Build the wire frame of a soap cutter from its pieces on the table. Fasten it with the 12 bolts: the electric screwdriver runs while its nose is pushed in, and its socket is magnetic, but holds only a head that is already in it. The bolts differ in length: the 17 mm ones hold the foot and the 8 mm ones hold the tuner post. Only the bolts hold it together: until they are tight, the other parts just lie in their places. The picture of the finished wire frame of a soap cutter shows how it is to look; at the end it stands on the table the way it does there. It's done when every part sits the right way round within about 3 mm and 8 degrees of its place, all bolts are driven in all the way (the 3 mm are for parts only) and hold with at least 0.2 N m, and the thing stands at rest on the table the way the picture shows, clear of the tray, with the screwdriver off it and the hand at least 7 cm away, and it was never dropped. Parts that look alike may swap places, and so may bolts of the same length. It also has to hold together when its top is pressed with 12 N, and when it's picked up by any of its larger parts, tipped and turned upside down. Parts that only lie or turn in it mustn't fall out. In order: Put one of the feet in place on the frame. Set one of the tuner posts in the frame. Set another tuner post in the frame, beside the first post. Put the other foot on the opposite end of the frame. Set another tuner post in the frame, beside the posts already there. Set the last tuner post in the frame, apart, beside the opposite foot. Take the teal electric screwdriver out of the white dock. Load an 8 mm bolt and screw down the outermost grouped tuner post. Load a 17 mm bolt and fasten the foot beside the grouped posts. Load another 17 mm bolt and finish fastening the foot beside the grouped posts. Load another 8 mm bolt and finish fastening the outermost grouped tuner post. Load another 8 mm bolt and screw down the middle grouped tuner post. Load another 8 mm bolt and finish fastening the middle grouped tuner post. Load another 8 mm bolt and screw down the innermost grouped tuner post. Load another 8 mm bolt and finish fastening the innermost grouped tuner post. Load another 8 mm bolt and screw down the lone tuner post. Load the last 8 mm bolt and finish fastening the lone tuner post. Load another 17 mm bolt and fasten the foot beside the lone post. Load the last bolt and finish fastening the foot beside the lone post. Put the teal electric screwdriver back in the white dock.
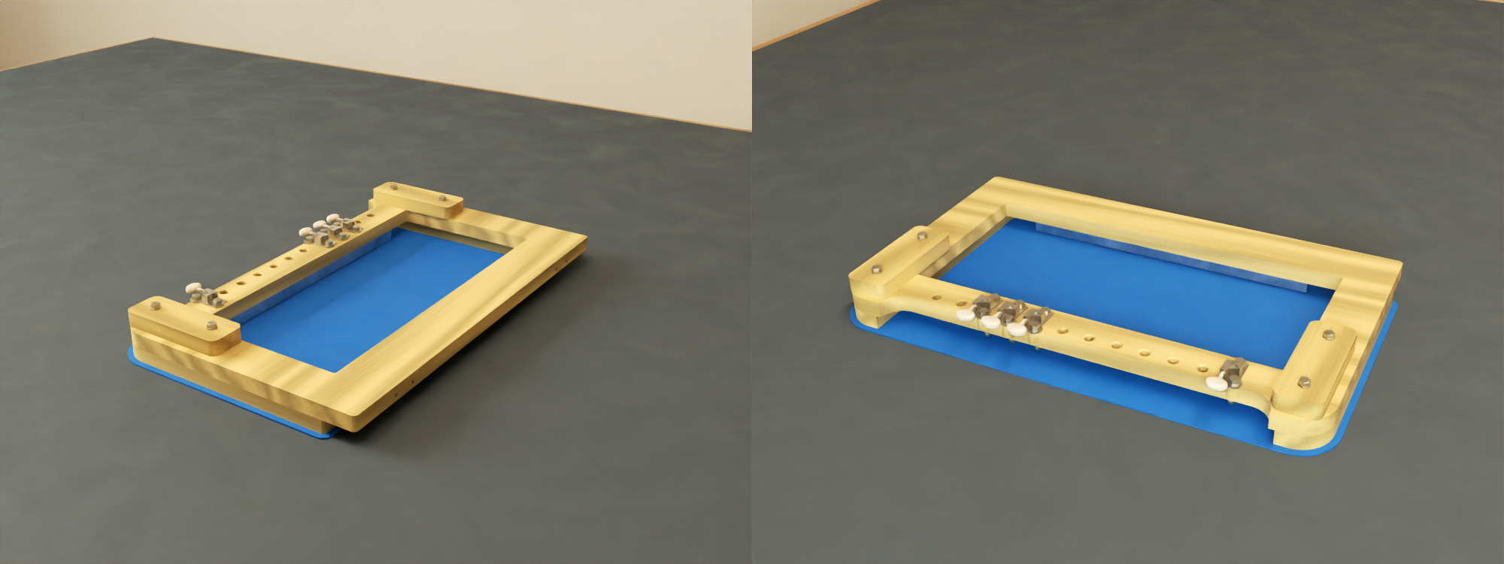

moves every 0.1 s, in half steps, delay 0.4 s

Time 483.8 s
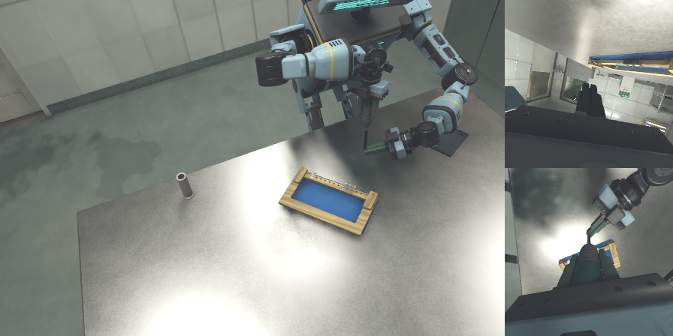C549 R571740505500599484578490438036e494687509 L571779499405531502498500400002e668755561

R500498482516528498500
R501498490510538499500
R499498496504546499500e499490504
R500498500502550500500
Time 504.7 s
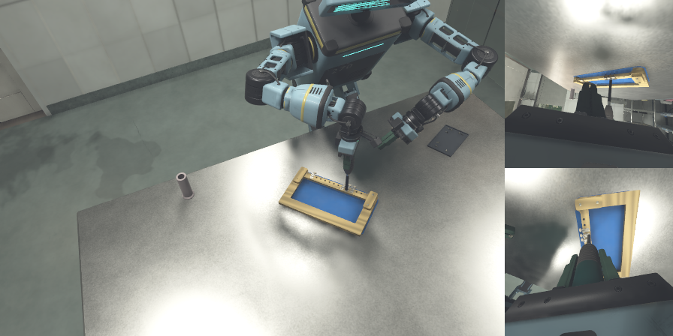C549 R551761471501600499460500408036e483701508 L579778502422559480523498403002e680743563

R500498500500498500500
hold
hold
hold
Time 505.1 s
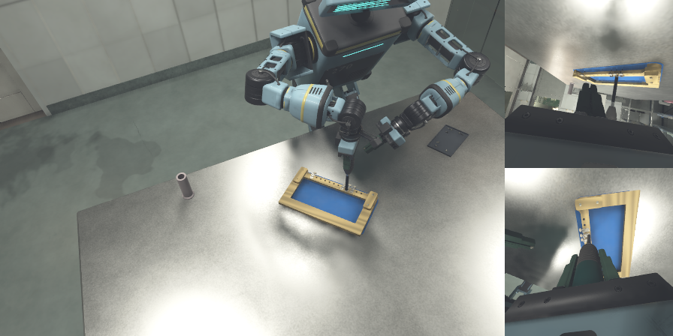C549 R551761471501600499460500408036e483701508 L571779500420557480525500403002e675744560

hold
hold
hold
hold
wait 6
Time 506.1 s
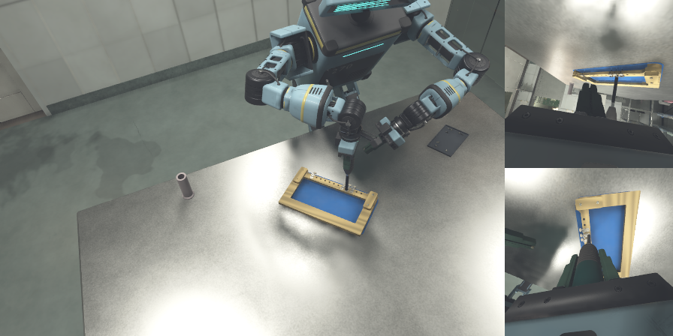C549 R551761471501600499461500408036e483701508 L571779500420557480525500403002e675744560

hold
hold
hold
hold
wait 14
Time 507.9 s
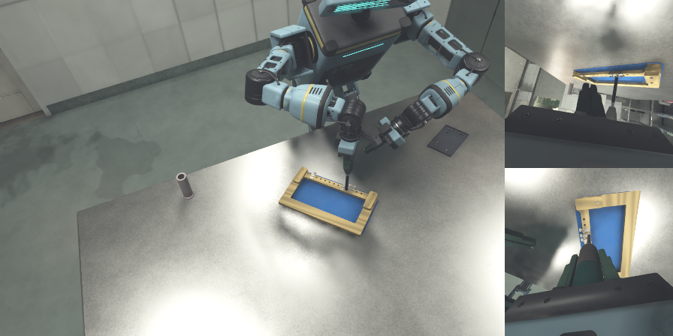C549 R551761471501600499461500408036e483701508 L571779500420557480525500403002e675744560

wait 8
R500500500
R500504500
R500506500
R500510500
R500512500 L500500500
R500510498
hold
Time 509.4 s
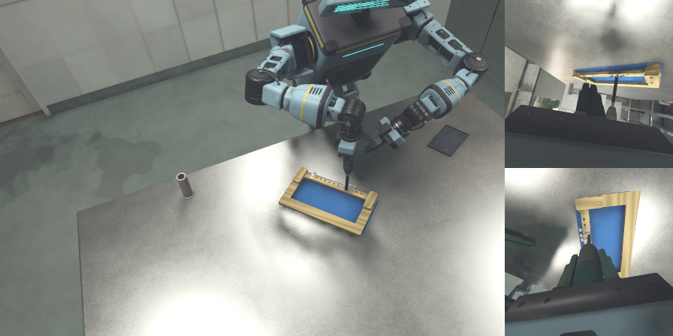C549 R551761471501600499461500408036e483702508 L571779500420557480525500403002e675744560

hold
R500508500
hold
hold
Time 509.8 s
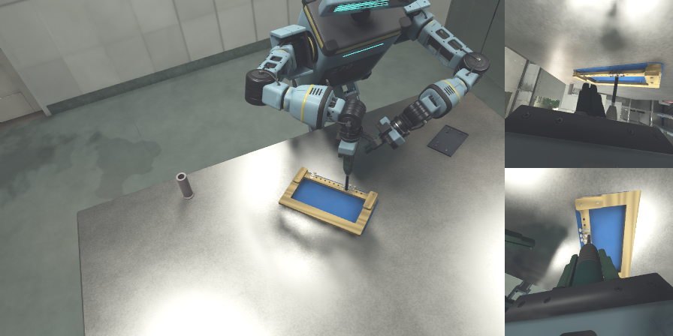C549 R551761471501600499461500408036e483702508 L571779500420557480525500403002e675744560

R500508498
hold
R500508500
R500508500
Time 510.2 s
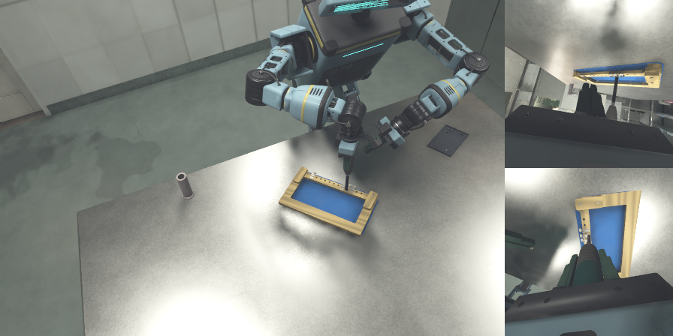C549 R551761471501600499461500408036e483702508 L571779500420557480525500403002e675744560

hold
hold
R500508498
hold
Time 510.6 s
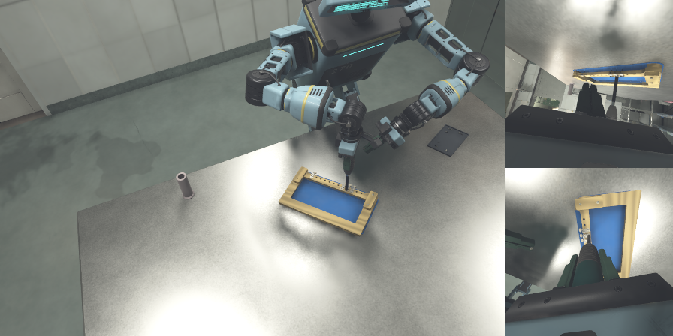C549 R551762471501600499461500408036e483702508 L571779500420557480525500403002e675744560

hold
R500508500
hold
hold
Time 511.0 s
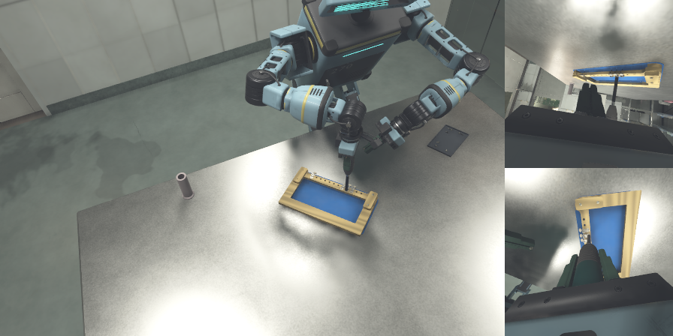C549 R551762471501600500461500408036e483702508 L571779500420557480525500403002e675744560

R500508500
hold
hold
hold
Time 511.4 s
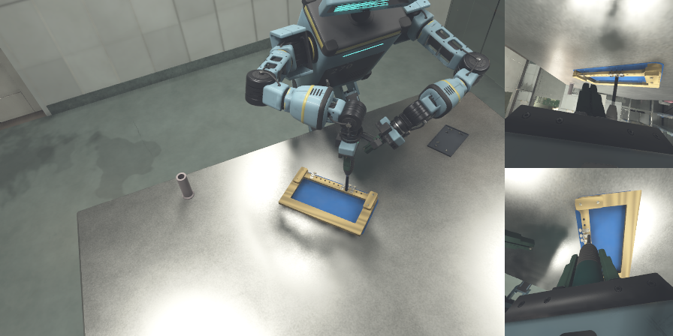C549 R551762471501600499461500408036e483702508 L571779500420557480525500403002e675744560

hold
hold
hold
hold
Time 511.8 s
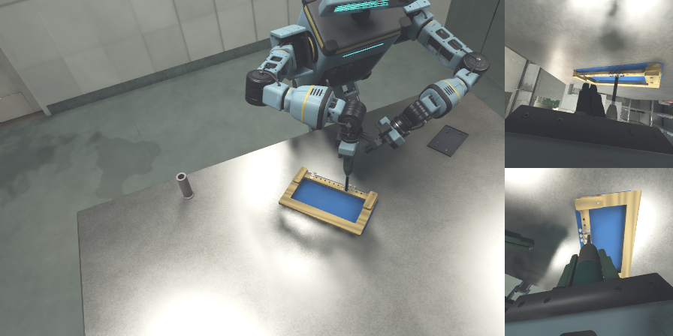C549 R551762471501600499461500408036e483702508 L571779500420557480525500403002e675744560

hold
hold
hold
hold
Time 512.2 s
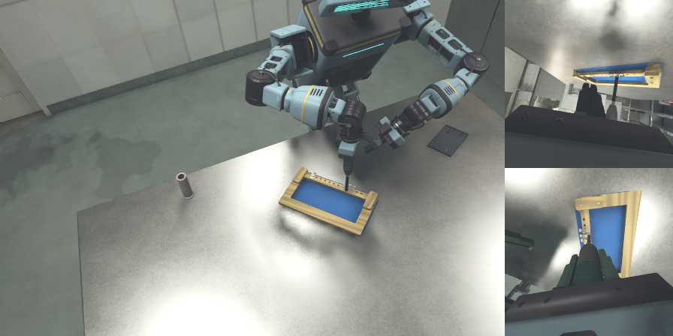C549 R551762471501600499461500408036e483702508 L571779500420557480525500403002e675744560

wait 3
R500504500
R500502500500498500500
R500496500500494500500
R500492500500494498500
R498490500500496498500
R500484500
hold
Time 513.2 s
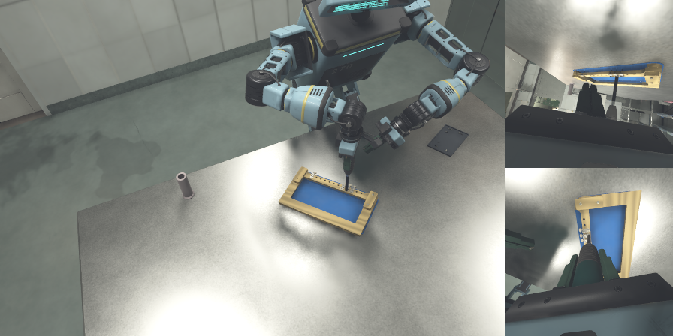C549 R551761471500600499463500407036e483702508 L571779500420557480525500403002e675744560

hold
hold
hold
hold
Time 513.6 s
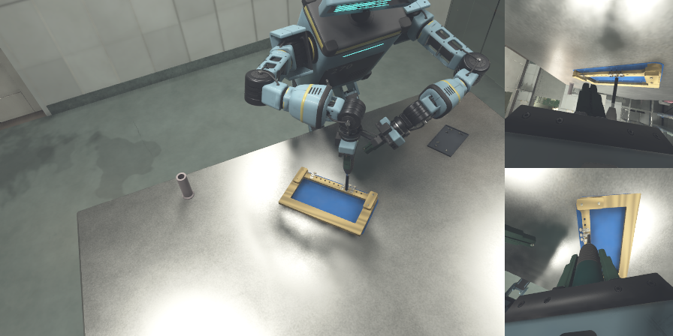C549 R551760470501600499465500407036e482702508 L571779500420557480525500403002e675744560

hold
R500496500
R500492502500498500500
R501484504500496500500
R505474511498486500500
R511464521496472501500
R521454536492452501500e499474508
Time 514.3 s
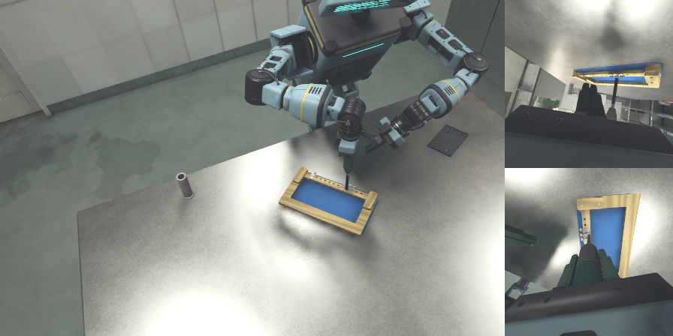C549 R551759470501600499465500406036e483702508 L571779500420557480525500403002e675744560

R526448549490436501500
R532444562488420502500
R535444570488410504500e505474509
R535446572487410506500
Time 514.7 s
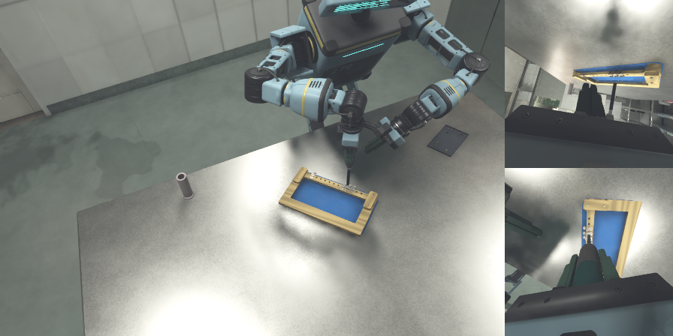C549 R553754474501600497479498402036e482700508 L571779500420557480525500403002e675744560

R535450570487416506500
R535462566489432505500e519472504
R534478562493452505500
R529492555496474502500
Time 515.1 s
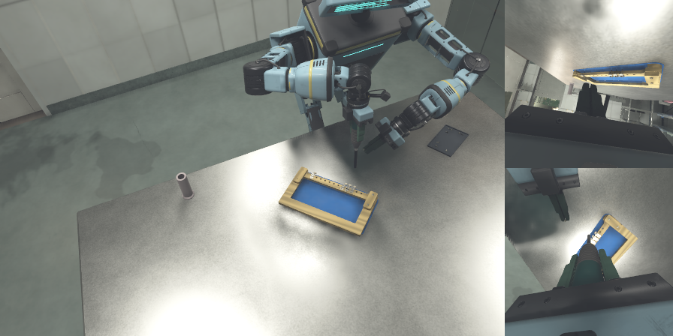C549 R560742487503599490539489409036e483694510 L571780500420557480525500403002e675744560

R522504546500488502500
R514504530500496500500
R506502517
R503500510
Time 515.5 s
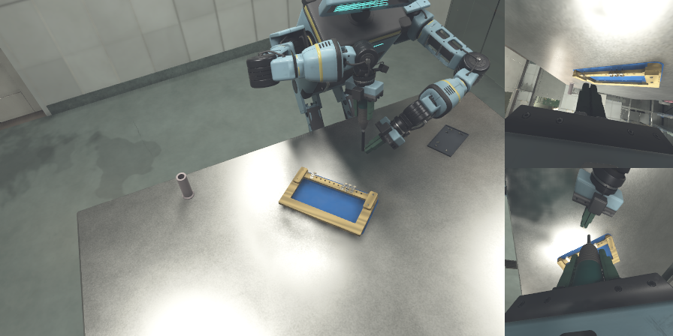C549 R568736502505599484576486437036e488688511 L571779500420557480525500403002e675744560

R503500508
hold
hold
R500498502
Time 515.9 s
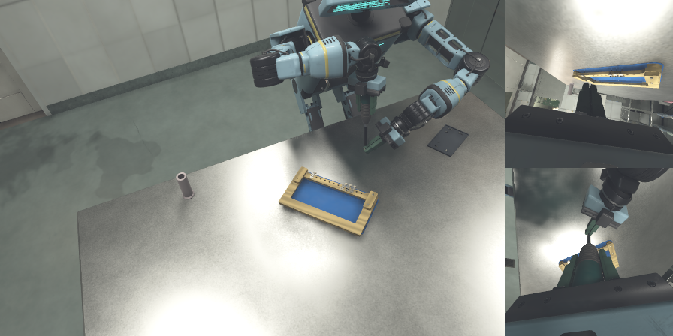C549 R570737507505599484577486438036e490688511 L571779500420557480525500403002e675744560

hold
hold
R500498500
hold
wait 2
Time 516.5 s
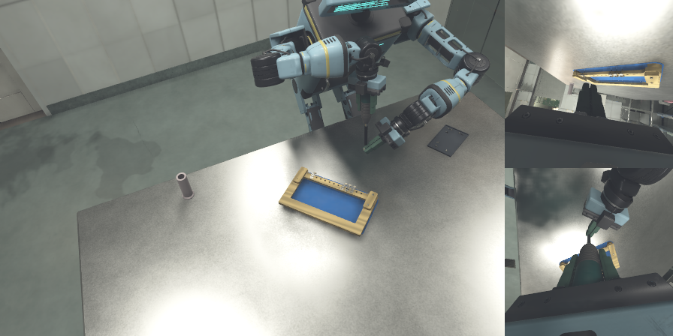C549 R570737508505599484577486438036e490688510 L571779500420557480525500403002e675744560

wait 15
R500500498
R498502496
R494506497
R492508497
R493508495
R496506497
R498504498 L500498500
R500502500
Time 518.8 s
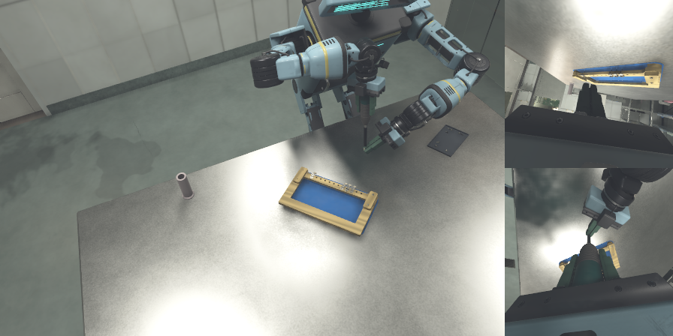C549 R569738507505599484577486438036e490688510 L571779500420557480525500403002e675744560

R500502498
hold
R501500492504504501500
R504498485512510502500e512498496
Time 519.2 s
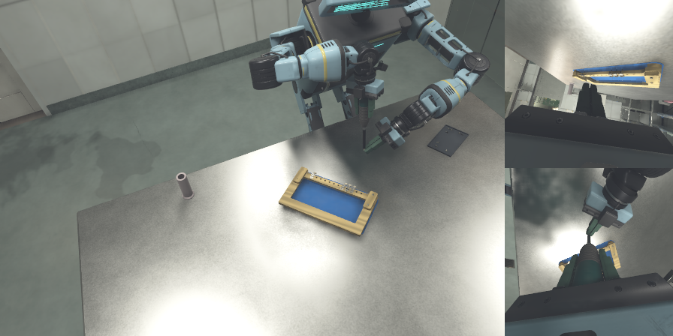C549 R568740506505599484577486438036e489690510 L571779500421557480525500403002e675744560

R507498477519514504500
R507498473519518506500
R505500477517526504500
R502500488510536503500
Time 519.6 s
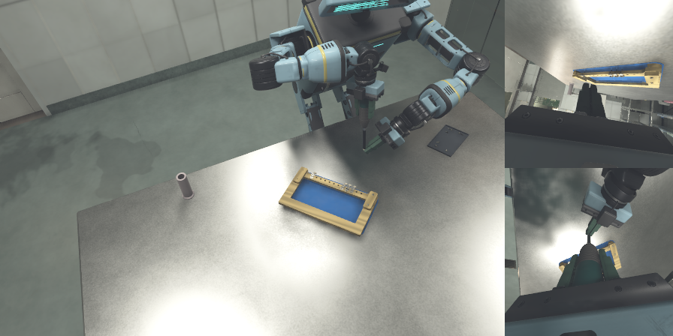C549 R569740505505599486576488436036e489690510 L571779500421557480525500403002e675744560

R501498496504544501500e504492503
R500498500500548500500
R500496500500550500500
R500496500500552500500e499486506
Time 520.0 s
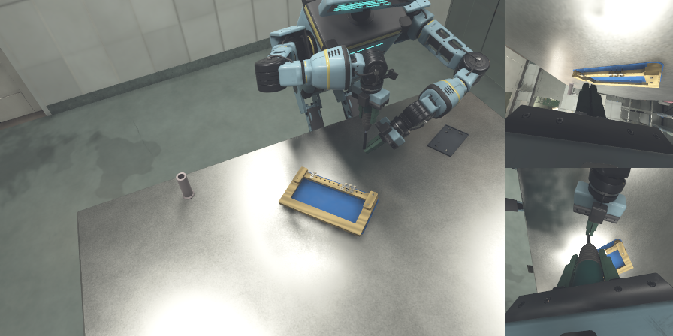C549 R570740500501600500561500421036e493691508 L571779500421557480525500403002e675743560

R500498502500554500500
R500498502498554500500
R500498502500554500500e501486506
R500498500500552500500
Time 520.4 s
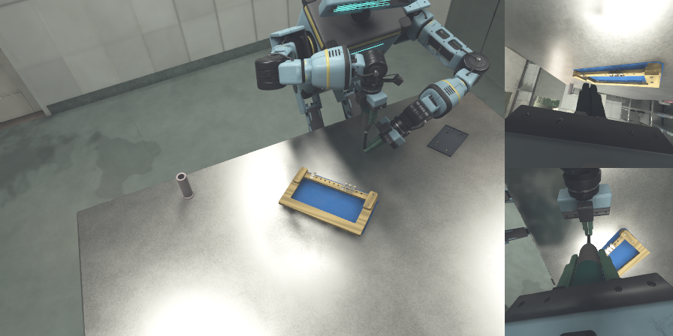C549 R570740500501600501528500404036e493689509 L571779500421557480525500403002e675744560

R500498500500550500500e502504498
R500498502500552500500
R500498500500544500500
R500498502500528500500
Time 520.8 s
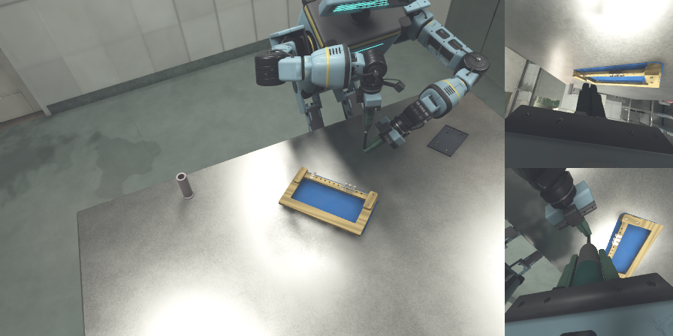C549 R570740500501600500493500400036e493687510 L571779500420557480525500403002e675743560

hold
R500500500500498500500
R500498500500494500500
hold
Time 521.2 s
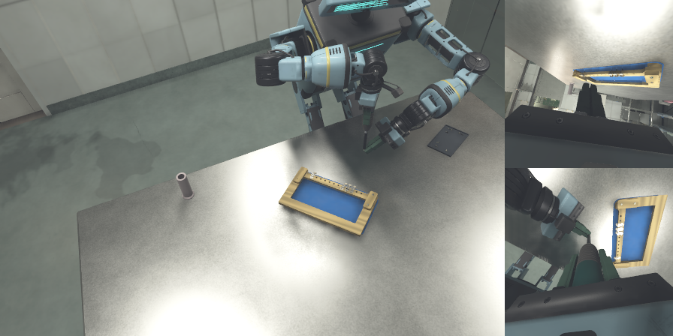C549 R570740500501600499460500408036e493687510 L571779500421557480525500403002e675743560

R498496500
hold
hold
hold
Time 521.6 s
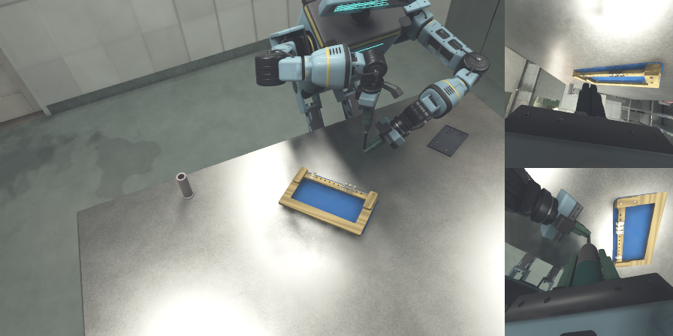C549 R570740500501600499460500408036e493687510 L571779500421557480525500403002e675743560

R500496502
hold
hold
hold
hold
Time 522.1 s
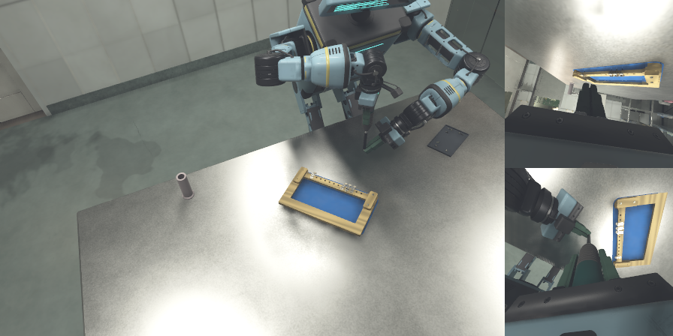C549 R570740500502600499460500408036e492687510 L571779500420557480525500403002e675743560

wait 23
L500502500500500500514
L500502500500500500507
hold
hold
R500496500 L502496502
